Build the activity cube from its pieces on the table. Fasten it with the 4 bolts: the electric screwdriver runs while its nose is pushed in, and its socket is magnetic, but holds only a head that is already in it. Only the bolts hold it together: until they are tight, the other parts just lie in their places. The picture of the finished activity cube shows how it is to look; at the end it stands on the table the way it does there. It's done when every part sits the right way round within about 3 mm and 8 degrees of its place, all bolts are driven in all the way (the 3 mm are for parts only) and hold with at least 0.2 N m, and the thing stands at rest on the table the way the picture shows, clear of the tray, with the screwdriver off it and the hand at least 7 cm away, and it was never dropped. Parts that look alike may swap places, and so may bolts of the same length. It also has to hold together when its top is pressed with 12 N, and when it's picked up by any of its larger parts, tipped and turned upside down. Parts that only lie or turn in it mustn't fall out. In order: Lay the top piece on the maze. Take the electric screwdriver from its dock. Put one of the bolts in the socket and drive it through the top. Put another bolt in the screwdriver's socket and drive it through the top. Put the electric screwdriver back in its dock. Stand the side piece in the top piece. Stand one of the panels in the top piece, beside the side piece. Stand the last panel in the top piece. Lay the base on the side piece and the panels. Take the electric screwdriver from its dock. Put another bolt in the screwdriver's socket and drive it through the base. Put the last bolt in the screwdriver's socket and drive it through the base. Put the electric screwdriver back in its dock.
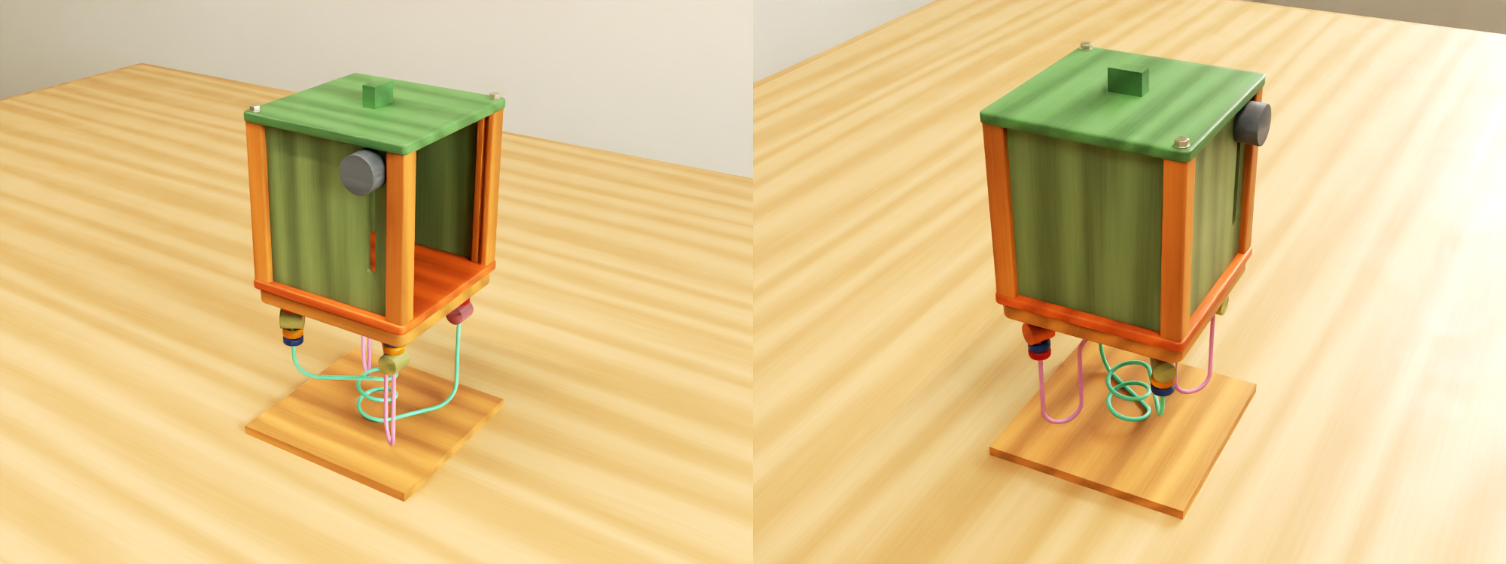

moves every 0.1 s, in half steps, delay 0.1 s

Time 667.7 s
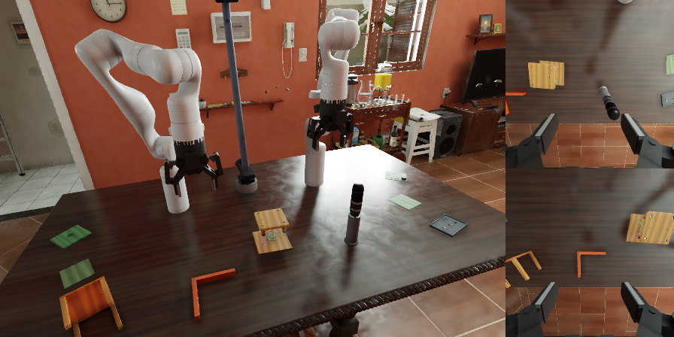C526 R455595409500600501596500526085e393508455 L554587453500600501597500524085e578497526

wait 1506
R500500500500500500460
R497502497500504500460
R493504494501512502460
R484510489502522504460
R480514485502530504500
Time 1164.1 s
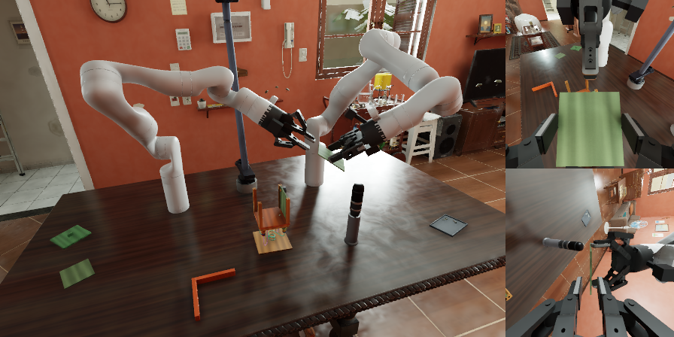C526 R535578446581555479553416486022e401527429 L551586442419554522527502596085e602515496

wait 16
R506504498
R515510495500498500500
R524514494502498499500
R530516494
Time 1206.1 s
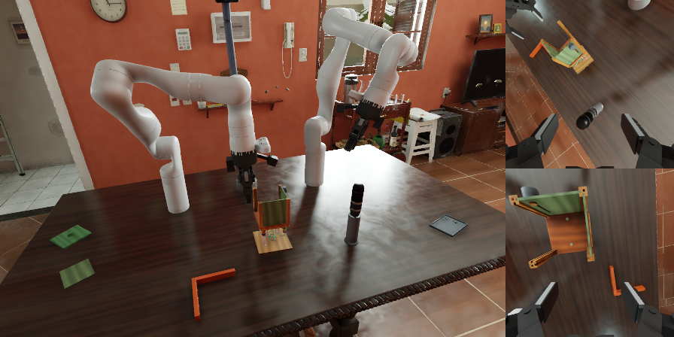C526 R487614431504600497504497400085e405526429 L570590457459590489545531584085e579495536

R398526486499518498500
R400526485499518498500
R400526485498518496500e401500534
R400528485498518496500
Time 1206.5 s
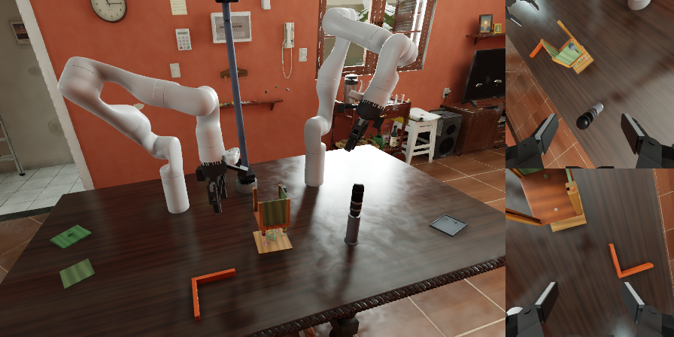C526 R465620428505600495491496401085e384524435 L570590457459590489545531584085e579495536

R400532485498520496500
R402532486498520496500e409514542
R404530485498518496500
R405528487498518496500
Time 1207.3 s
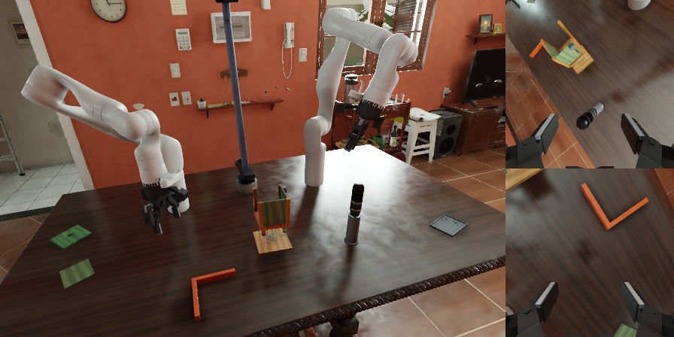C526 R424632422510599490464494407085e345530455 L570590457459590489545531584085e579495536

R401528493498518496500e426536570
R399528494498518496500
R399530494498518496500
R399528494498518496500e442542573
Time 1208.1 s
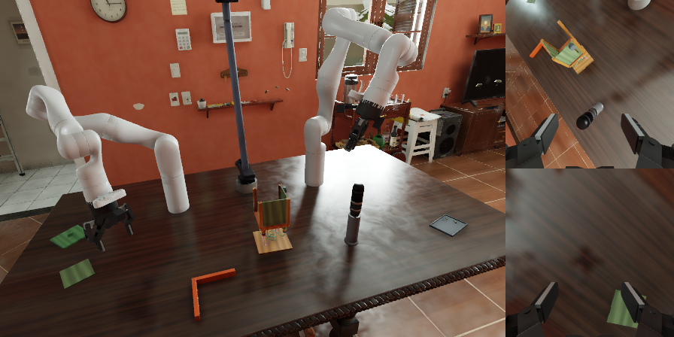C526 R382644419513598486441496419085e318547486 L570590457459590489545531584085e579495536

R402528490500520496500
R398528490498520496500e474544555
R398528490498518496500
R413534490498514496500
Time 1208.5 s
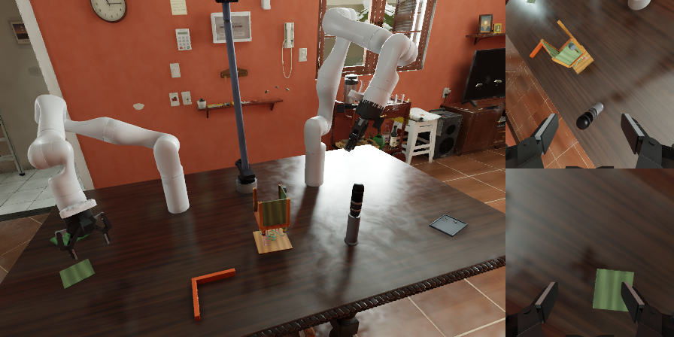C526 R361650417515597483431499428085e311557498 L570590457459590489545531584085e579495536

R436542489498512496500
R467544490
R492538491e491528489
R504522494501500502500
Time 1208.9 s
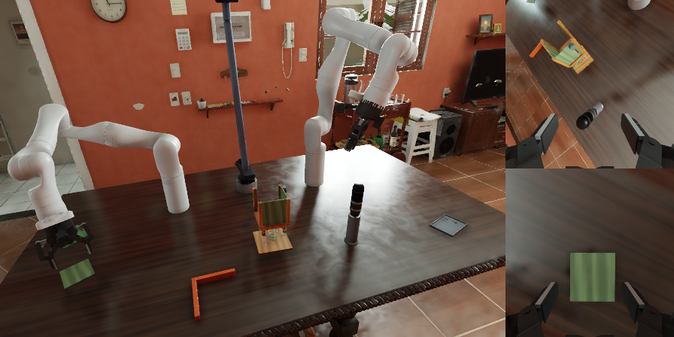C526 R346658415517597481425500434085e307566503 L570590457459590489545530584085e579495536

R503508497
hold
hold
hold
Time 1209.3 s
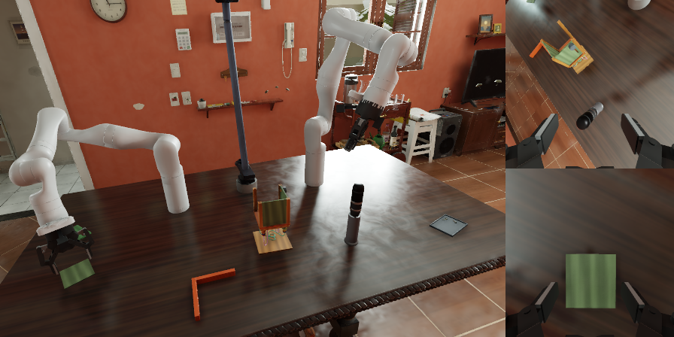C526 R347661415516597482425500434085e307568501 L570590457459591489545530584085e579495536

hold
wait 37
R501506497501500497500
R501520493504500494500
R500530489507500491500
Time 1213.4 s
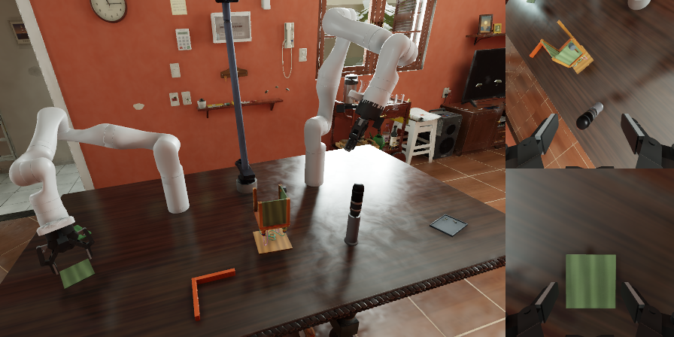C526 R347661414516597482425500434085e307568501 L570590457459591489545530584085e579495536

R500530489507500491500
R499526494
R503518497501500497500
R503510501
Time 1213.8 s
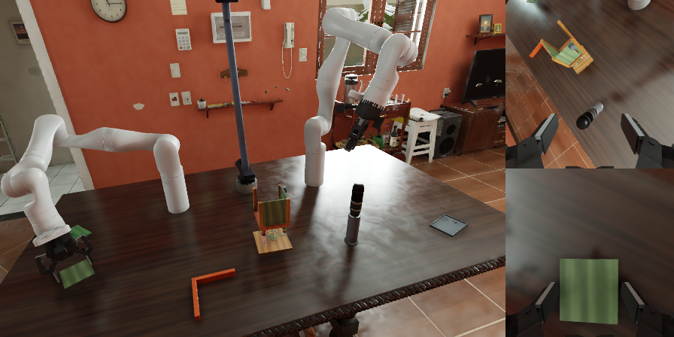C526 R347667412522596486425508434085e305574497 L570590457459591489545530584085e579495536

R507502506
R508504508
R505504507497500503500
R504506505496500506500
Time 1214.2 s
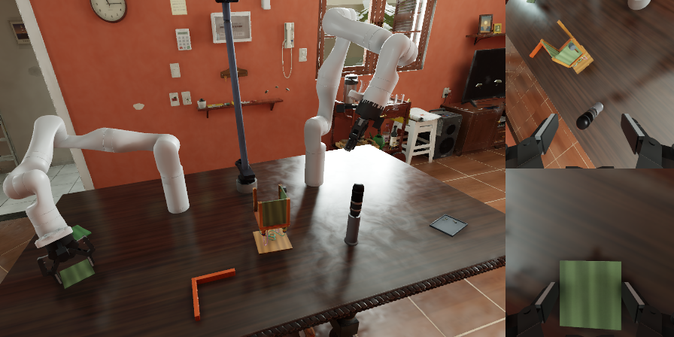C526 R348668413522596485425507435085e305574497 L570590457459591489545530584085e579495536

R504508505496500506500e499500507
R504508505495500504500
R504508505495500504500
R504508505497500503500
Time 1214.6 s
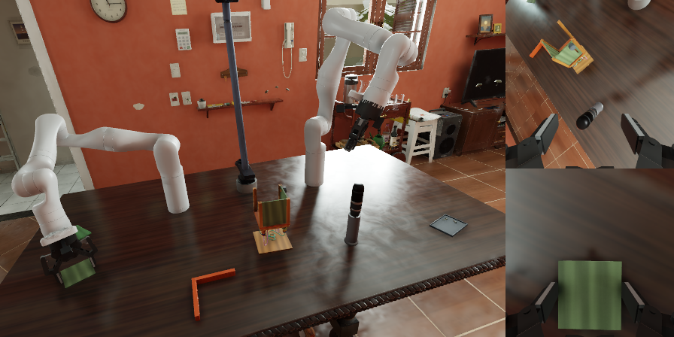C526 R348668413517597482425501434085e305573498 L570590457459591489545530584085e579495536

hold
R503506503
hold
hold
R503506503500500500493
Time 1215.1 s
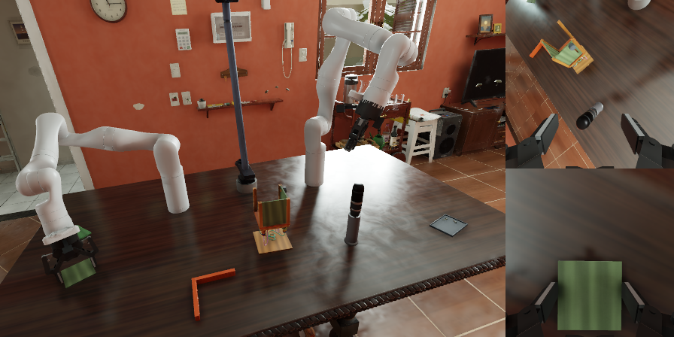C526 R348669413516597481424500434085e306572499 L570590457459591489545530584085e579495536

hold
hold
R503506503498500501504
hold
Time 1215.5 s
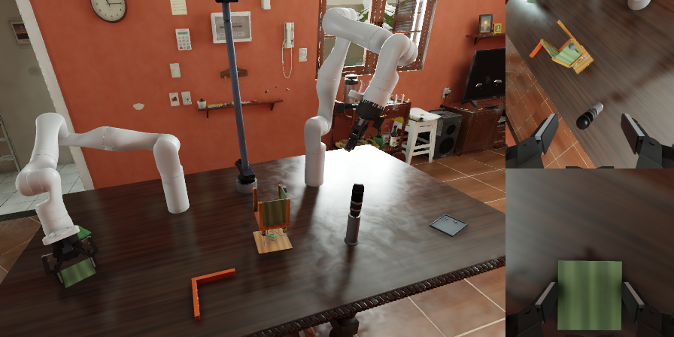C526 R348669413516597481424500435085e306572499 L570590457459591489545530584085e579495536

hold
hold
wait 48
R503500503 L492498497498502501460
R502486504 L479496492497506503460
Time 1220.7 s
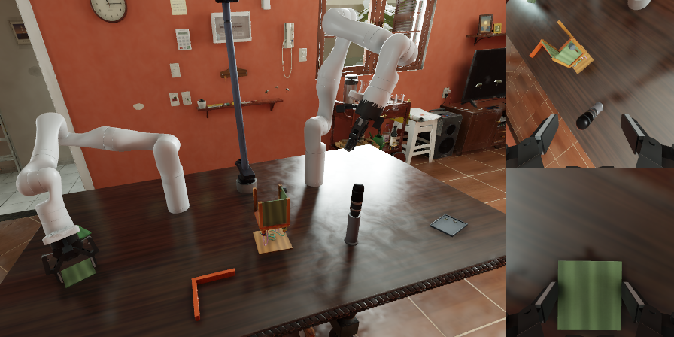C526 R348669413516597481424499435085e306572499 L570590457459590489545531584085e579495536

R503464501 L456492484493510505460
R504440498500498500500 L435488476488516507460
R524434500503494497500e509468500 L415482470484520509479
R549432503503486492500 L404480465483522512500
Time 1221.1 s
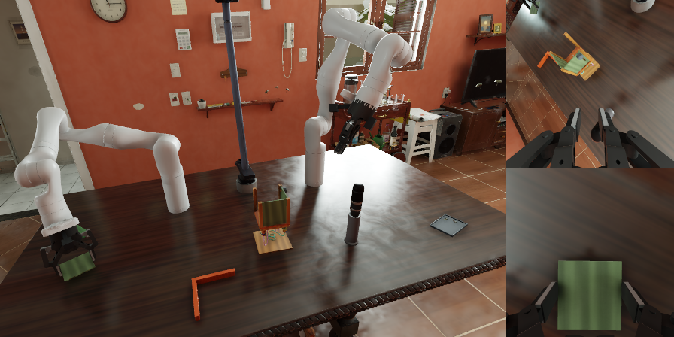C526 R350660414516597480425499434085e307567500 L560588453454588487551538577021e579495535

R577440506504478489500 L398478461481524512500
R589444505503474488500 L399476463481524512500
R595448507503474486500e505496467 L397474464480522513500
R596446506503474486500 L397478464480520513500
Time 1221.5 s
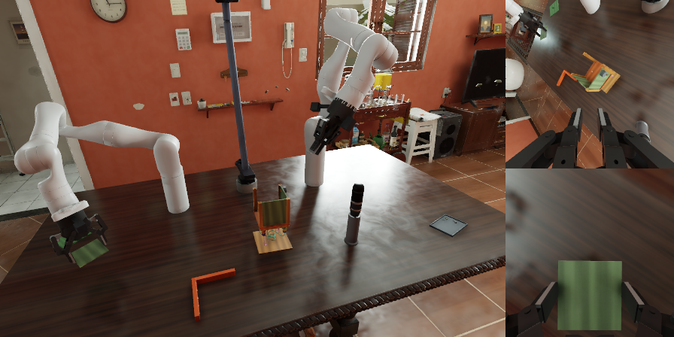C526 R365648415525596485436505423085e309562497 L539583446444582486559551562022e579496532

R598444505502474484500 L398478461479520511500
R598442505502472484500e509498455 L399478459477520512500
R597444508500472485500 L399478459477520512500
R596446506500474485500 L402478460477520512500
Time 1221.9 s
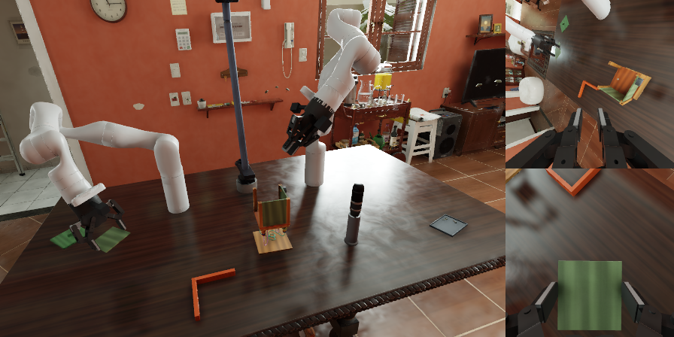C526 R385636417537593492452511413085e311560489 L518579438435574483562564544022e580497526

R594446505499474483500e509506446 L402476460474520511500
R594444505499474483500 L399476459474518511500
R595444507499476483500 L399482463476516510500
R595442507496476482500e516506441 L412494468480512509500
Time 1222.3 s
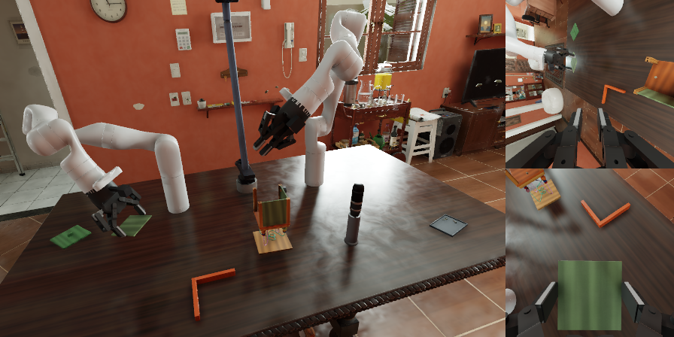C526 R405624418548588498471514405085e313560479 L496575430427566481562575524022e581500516

R592444506496476482500 L431506476485508506500
R593446503496476482500 L450516485e487510471
R596448500496476482500 L470516491
R595448502496478480500 L489510496
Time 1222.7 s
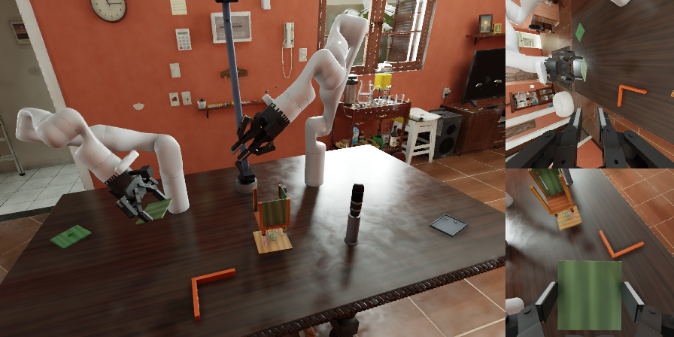C526 R424612419558581505489514402085e318560466 L483576426424562480560579514022e579503507

R596448504496478480500e530516433
R594446505493478479500
R595446507493478479500
R594444505493480479500 L500500500
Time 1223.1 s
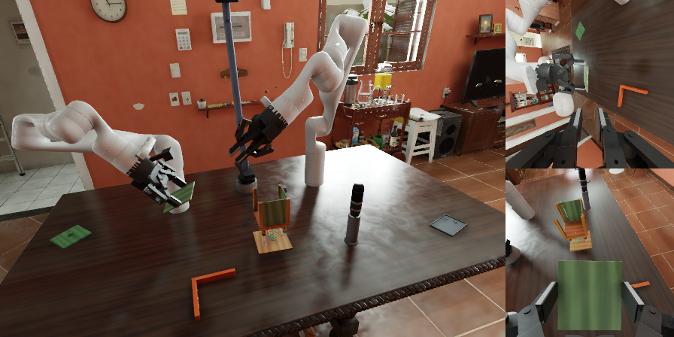C526 R444601420567573513507510401085e325562451 L482577425424562480560579514022e578503507

R592446506494480481500e546512436
R583448505492482482500
R571458504493486483500
R553468501494490487500
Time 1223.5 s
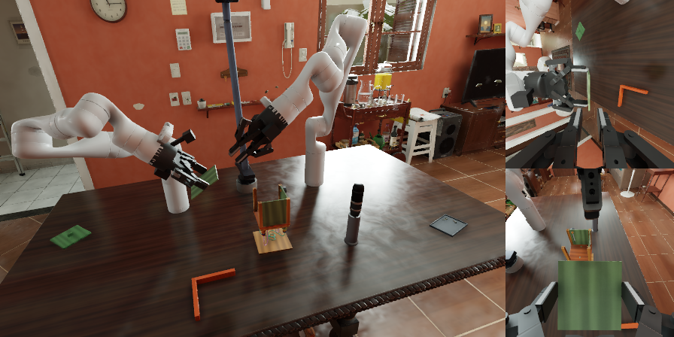C526 R462590421574565519522503403085e334563438 L482577426424562480560579514022e578503507

R534480503499494492500
R515490500
R504498500499498498500
hold
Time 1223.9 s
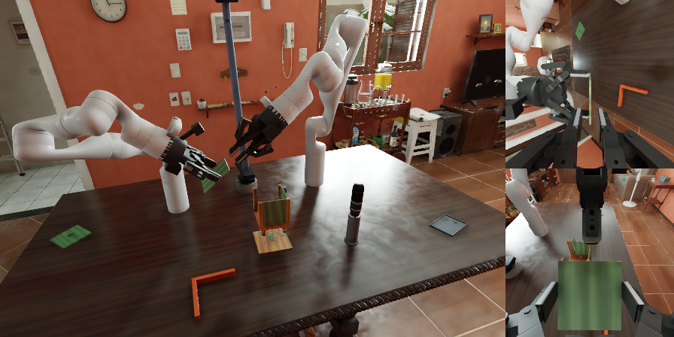C526 R468586421576562521526501403085e339563433 L482577425424562479560579514022e578503507

hold
hold
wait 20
L491508500
L482516499501500502500
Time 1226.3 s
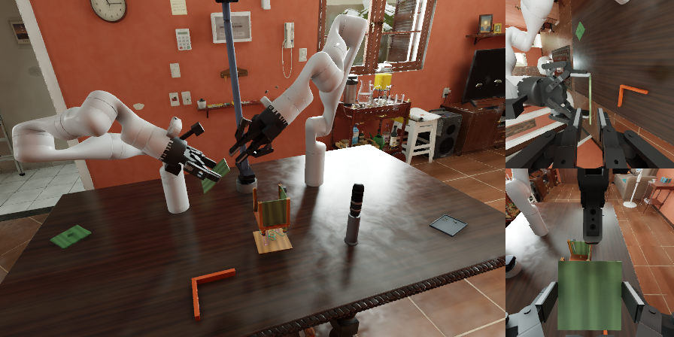C526 R468587421576562521527500404085e339564433 L482577425424562479560579514022e578503507

L475522498501502502500
L475522493
L473522494e507516471
L476520495
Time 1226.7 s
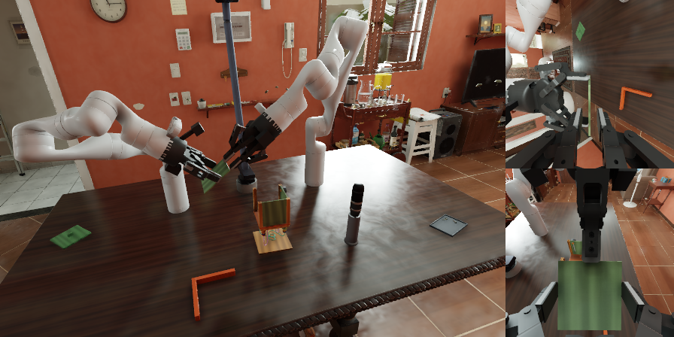C526 R468587421576562521527500404085e339564433 L477582425423561480559579514022e578505503

L482514495e510514478
L485510496
hold
hold
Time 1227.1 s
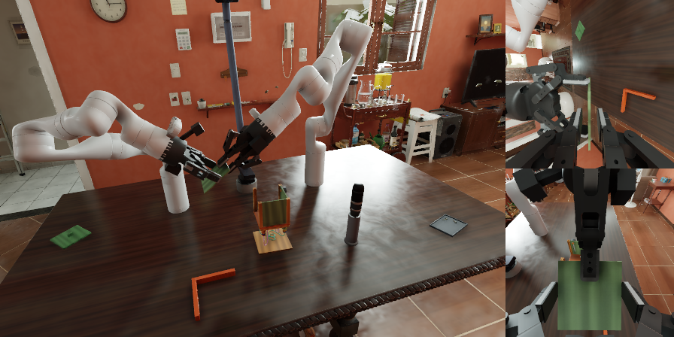C526 R468587421576562521527500404085e339564433 L473585424423561480559579514022e579508498

hold
L498500501500500500478
hold
hold
hold
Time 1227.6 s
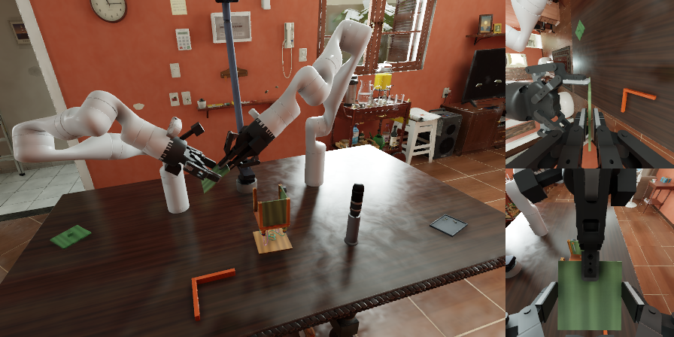C526 R468587421576562521527500404085e339564433 L473585424423561480559579514003e579508497

hold
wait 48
R500500500500500500514
hold
hold
